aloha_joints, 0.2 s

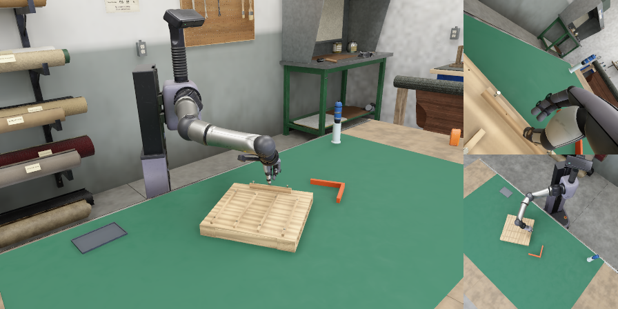R joints 117 98 59 63 -50 -89 -96, 336 -525 84, 4 7 -100, 50 86 8, 19, tips 13 24 105, 20 55 106, 6 55 105, -8 34 56. Torso joints 686. Base. Camera 45 -1686 654, 12 92 -37, 99 -15 -4
[2.045, 1.710, 1.036, 1.103, -0.877, -1.546, -1.678, 0.24, 0.013, 0.024, 0.105, 0.020, 0.055, 0.106, 0.006, 0.055, 0.105, -0.008, 0.034, 0.056, 0.686, 0.000, 0.000, 0.000]

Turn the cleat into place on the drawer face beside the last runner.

[2.043, 1.714, 1.032, 1.108, -0.874, -1.538, -1.672, 0.24, 0.013, 0.023, 0.105, 0.020, 0.055, 0.106, 0.006, 0.055, 0.105, -0.008, 0.034, 0.056, 0.686, 0.000, 0.000, 0.000]
